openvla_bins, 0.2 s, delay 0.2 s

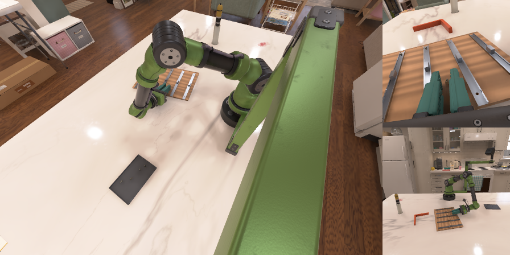R -127 -206 699, 40 -62 67, 91 36 -21, 15. Camera 530, 0 -50 -87

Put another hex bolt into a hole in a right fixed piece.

128 127 128 128 129 130 41
